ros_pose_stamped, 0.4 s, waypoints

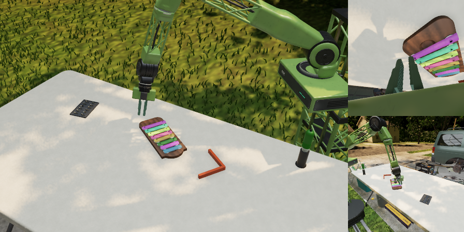R 882 -100 60, 19 34 -92, -97 17 -14, 14. Base. Camera 979 1360 1123, -14 -80 -59, -99 17 1
pose: {position: {x: 0.8822, y: -0.1005, z: 0.0603}, orientation: {x: -0.639, y: 0.742, z: 0.068, w: 0.190}}
gripper: {position: 0.0145}
base: {forward: 0.0000, left: 0.0000, turn_left: 0.000}

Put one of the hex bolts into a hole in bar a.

pose: {position: {x: 0.9029, y: -0.1149, z: 0.0627}, orientation: {x: -0.793, y: 0.590, z: 0.032, w: 0.151}}
